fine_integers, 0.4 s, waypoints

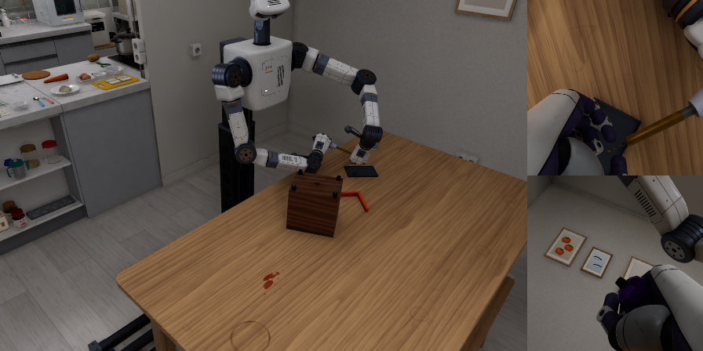R 258 235 120, -38 87 -32, -4 33 94, 0, tips 34 65 102, 20 38 68, 5 36 68, -9 32 64, -21 30 62. L 447 237 106, -51 72 -47, -2 54 84, 6, tips 18 -31 107, 18 -62 108, 6 -43 74, -10 -40 66, -22 -39 60. Base. Camera 1313 -1340 1065, -57 62 -53, 73 69 2
25787,23514,12047,3629,-23067,-16317,0,3444,6546,10170,1990,3764,6823,549,3602,6813,-943,3182,6443,-2120,3007,6234,44726,23750,10557,3716,-23341,-12646,625,1793,-3143,10669,1814,-6221,10792,577,-4314,7374,-974,-4022,6624,-2157,-3932,5961,0,0,0

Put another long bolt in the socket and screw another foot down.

25359,23384,12247,3723,-23213,-16243,0,3352,6995,9966,2103,4664,5628,494,4599,5813,-1075,4359,5262,-2163,3892,4710,45551,22878,10957,3649,-23403,-12747,553,1795,-3239,10621,1809,-6111,10742,567,-4321,7392,-977,-4062,6607,-2146,-3933,5967,0,-86,-3
